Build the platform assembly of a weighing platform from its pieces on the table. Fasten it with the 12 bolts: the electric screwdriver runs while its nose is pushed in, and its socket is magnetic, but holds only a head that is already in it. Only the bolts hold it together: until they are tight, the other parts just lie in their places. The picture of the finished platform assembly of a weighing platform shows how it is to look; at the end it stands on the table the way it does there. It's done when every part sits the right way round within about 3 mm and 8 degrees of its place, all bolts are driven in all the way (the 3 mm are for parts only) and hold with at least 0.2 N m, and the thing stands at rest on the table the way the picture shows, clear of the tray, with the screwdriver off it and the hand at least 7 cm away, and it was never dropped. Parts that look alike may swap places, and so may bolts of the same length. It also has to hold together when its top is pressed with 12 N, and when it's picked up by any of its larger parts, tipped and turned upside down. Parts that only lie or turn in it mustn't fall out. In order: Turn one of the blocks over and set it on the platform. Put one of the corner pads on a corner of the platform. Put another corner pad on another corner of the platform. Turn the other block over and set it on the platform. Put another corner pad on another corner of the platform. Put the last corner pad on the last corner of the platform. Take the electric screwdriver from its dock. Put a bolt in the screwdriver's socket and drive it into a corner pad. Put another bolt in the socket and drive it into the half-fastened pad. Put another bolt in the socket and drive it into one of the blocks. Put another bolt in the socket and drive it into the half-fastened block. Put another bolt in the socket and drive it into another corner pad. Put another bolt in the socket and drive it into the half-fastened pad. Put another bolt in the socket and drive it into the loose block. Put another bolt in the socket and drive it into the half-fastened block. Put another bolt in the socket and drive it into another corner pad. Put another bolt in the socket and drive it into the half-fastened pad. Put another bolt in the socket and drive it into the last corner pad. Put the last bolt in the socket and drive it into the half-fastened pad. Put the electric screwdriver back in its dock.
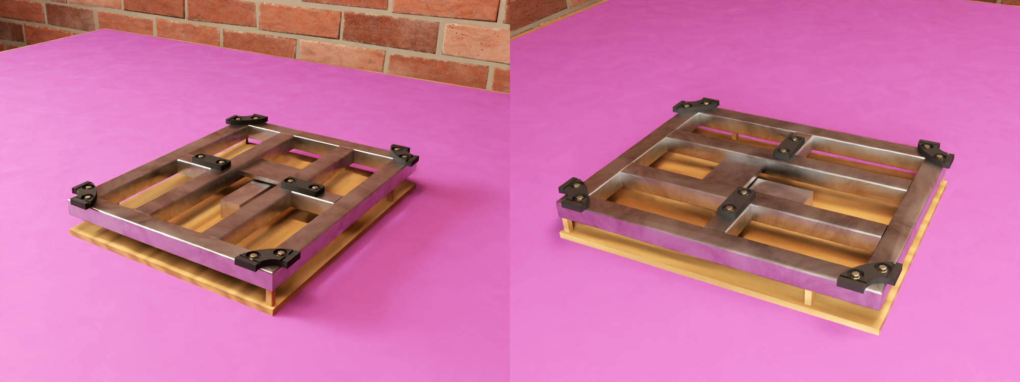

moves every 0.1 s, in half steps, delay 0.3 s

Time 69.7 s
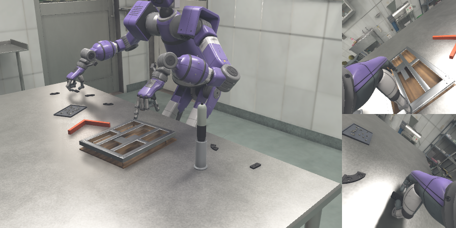C521 R366659766500600500424500435015t517526606i517568608m506543574r490540566e438600832 L478631603500600500569500572072t515512623i515394624m506456574r490460566e563607643

R500508500
R500506500
R500500500
hold
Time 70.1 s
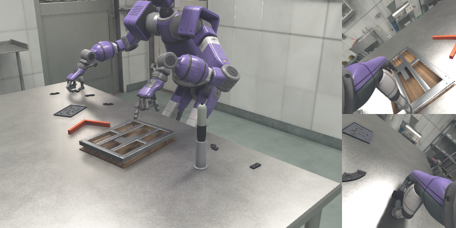C521 R366660767500600500424500435015t517526606i517568608m506543574r490540566e438601832 L478631603500600500569500572072t515512623i515394624m506456574r490460566e563607643

Ri500501501
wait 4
R502500500
R502496500
Rt500505500i500495500
hold
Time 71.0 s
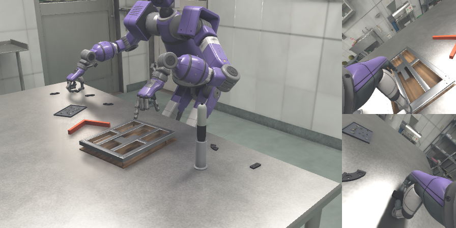C521 R365660767500600500424500435015t517525606i517568608m506543574r490540566e438601832 L478631603500600500569500572072t515512623i515394624m506456574r490460566e563607643

Ri501495500
Ri501495500
Ri501495500
Rt500501500i500495500
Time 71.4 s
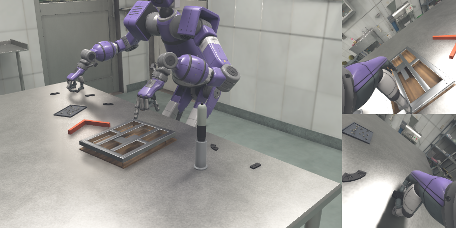C521 R366660767500600500424500435010t517529606i517565608m506543574r490540566e439600832 L478631603500600500569500572072t515512623i515394624m506456574r490460566e563607643

Rt500503500i500495500
Rt501501500i500499499
R500500500t501502499i501497498m500500499r500500499
Rt501503498i501496497m500500497r500500497
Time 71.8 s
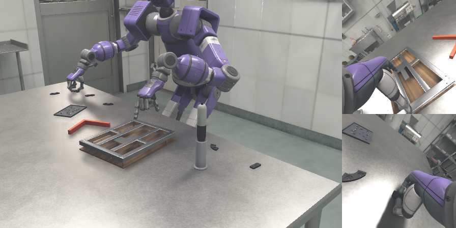C521 R366660767500600500424500435006t517531606i518560608m506543574r490540566e439600832 L478631603500600500569500572072t515512623i515394624m506456574r490460566e563607643

hold
Rt500504498i501494497m500500497r500500497
Rt500505498i501493497m500500497r500500497
Rt500505497m500500497r500500497
Rt500506497i501492496m500500497r500500497
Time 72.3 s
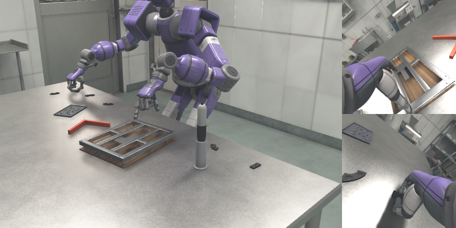C521 R366660767500600500424500435005t518532607i518560608m506543572r490540564e438600832 L478631603500600500569500572072t515512623i515394624m506456574r490460566e563607643

Rm500500497r500500497
Rm500500497
Rm500500497r500501498
Rm500500497
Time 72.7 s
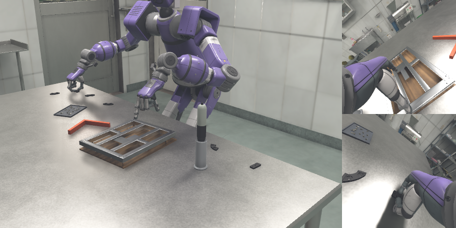C521 R366660767500600500424500435005t518532607i518560608m506543568r490540560e438600832 L478631603500600500569500572072t515512623i515394624m506456574r490460566e563607643

Rm500501498r500501498
Rr500501499
Rm500501499
Rr499502499
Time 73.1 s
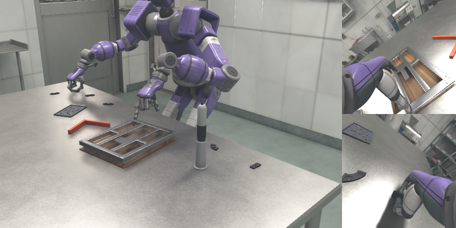C521 R366660766500600500424500435005t518532607i518560608m506544565r490541558e438600832 L478631603500600500569500572072t515512623i515394624m506456574r490460566e563607643

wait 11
Rt499506497
hold
hold
hold
hold
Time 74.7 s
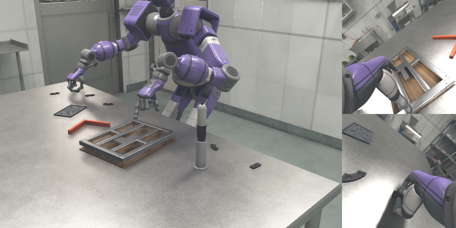C521 R366660766500600500424500435006t517532607i518560608m506545563r489543556e438600832 L478631603500600500569500572072t515512623i515394624m506456574r490460566e563607643

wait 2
R500492500 L494498504502504500500t500495501i500504501
R498474500 L484494512504510502500t500490502i500510502
R500452496500500498500 L472488522514514508500t500489501i500512501
R506430488498502494500 L460482531530516514500t500489500i500513496
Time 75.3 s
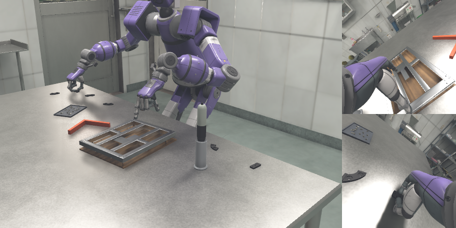C521 R366660766500600500424500435006t517532607i518560608m506545563r489543556e438600832 L478631603500600500569500572072t515512623i515394624m506456574r490460566e563607643

R514422472494506488500 L450478537544512517500t500490494i500511491
R523428454490510482500 L445476539554506517500t500489488i500512484
R531436436486512478500 L439474543558500517500t501488483i501511486
R539450425482514474500 L439474545560494515500t501490487i501510492
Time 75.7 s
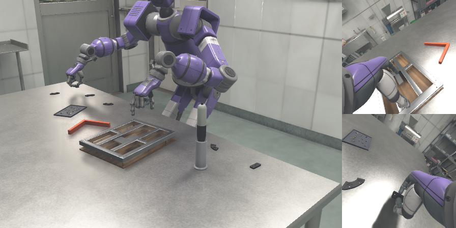C521 R366650765502600499424501436006t517532607i518560608m506545563r489543556e437598833 L473629608495599513576495565052t515500625i516409625m506456574r490460566e559608642

R545464419480516470500 L439476547562490515500t501489493i501510498
R545474419480516470500 L441478547562488513500t500490498i500505500
R545476415480516470500 L439480549562488513500t501490499i501505499
R545478417480516470500e462488479 L439482551562486511500t500499500
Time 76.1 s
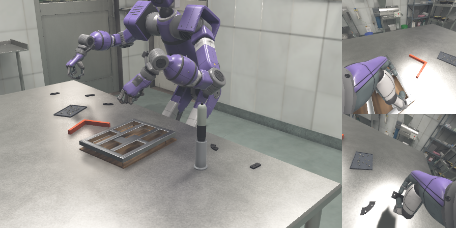C521 R373636752517598488419507442005t516532607i518560608m506545563r489543556e431595831 L459623619484584552578478559029t517485609i516424608m506456574r490460566e545610641

R547476415478516470500 L439484555564484511500t500498498i501507497m500500498r500500498
R547476417478516472500 L443486557562482511500t500491496i502514494m500500497r500500497
R545478417476516472500 L449490559558484509500t501483493i503518491m500500497r500500497
R545478419476516472500 L457494557548486507500t502485495i503514495m500500497r500500497
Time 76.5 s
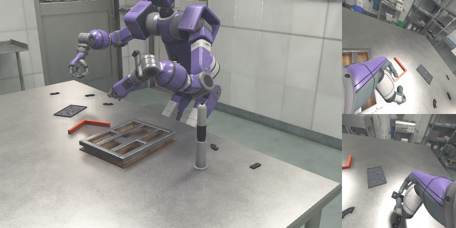C521 R384630733535589471415518451005t516532607i518560608m506545563r489543556e423594826 L446617631471549582576459551015t517474607i517432607m506456574r490460566e534615644

R547476415476516472500 L463496555536490506500t500505503i498490506m500500502r500500502
R549476415476516472500 L469496548520494504500i497487507r500500503
R551478415476516472500 L475498540i497488505m500500503
R551480415476518472500 L480500532t500504502
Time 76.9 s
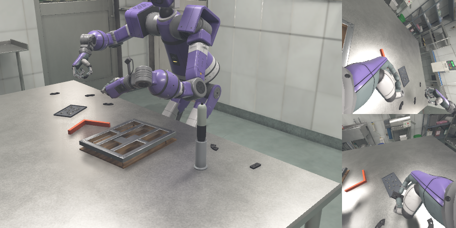C521 R394625715548574453414528457005t516532607i518560608m506545563r489543556e416594820 L434613644459509591573444539000t518462601i520448600m506456571r490460563e527623653

R551480413476518474500t501506496 L488502522
R553480413476516474500 L496502510
R553480413476516474500
R549482415476516474500 L500500500
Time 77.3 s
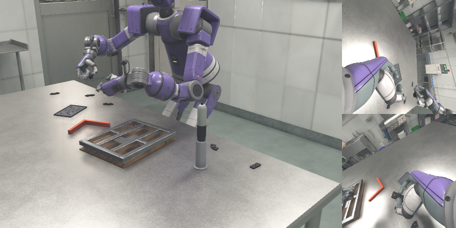C521 R405619696554553435416539462005t516532607i518560608m506545563r489543556e415606808 L428612653457500590573442536010t517471606i518435607m506456574r490460566e525627659

R545486417476516474500
R543490425476516474500
R539496435476516476500
R531500446480514482500
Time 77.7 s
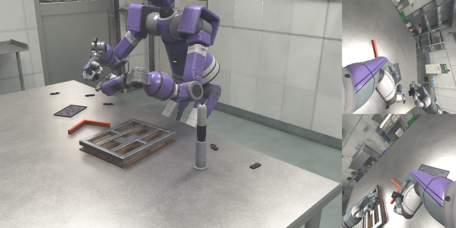C521 R416614676554530421420548464005t517532607i518560608m506545563r489543556e421622790 L428612654457500590573442536011t517471607i518435607m506456574r490460566e524627659

R525502456484510486500
R518502466490508490500
R512502478496504494500t500506496
R506502490498502498500
